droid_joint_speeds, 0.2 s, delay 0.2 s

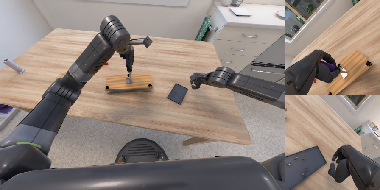R joints 77 75 -89 116 45 -55 63, 471 -353 57, 0 1 -100, 99 -12 0, 1, tips 17 36 106, 18 59 108, 7 44 74, -10 40 66, -21 39 60. L joints 70 15 -50 102 36 -106 49, 527 35 203, -3 3 -100, -99 13 4, 18, tips 23 -29 123, 24 -60 124, 6 -64 125, -11 -43 56, -22 -42 51. Torso joints 242. Base. Head -3 53. Camera 108 -7 555, 53 -3 -85, -6 -100 0

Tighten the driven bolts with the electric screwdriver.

[0.00, 0.00, 0.00, 0.00, 0.00, 0.00, 0.00, 0.99, 0.000, 0.000, 0.000, 0.000, 0.000, 0.000, 0.000, 0.000, 0.000, 0.000, 0.000, 0.000, 0.000, 0.000, 0.000, 0.00, 0.00, 0.00, 0.00, 0.00, 0.00, 0.00, 0.97, 0.000, 0.000, 0.000, 0.000, 0.000, 0.000, 0.000, 0.000, 0.000, 0.000, 0.000, 0.000, 0.000, 0.000, 0.000, 0.000, 0.000, 0.000, 0.00, 0.00, 0.00]
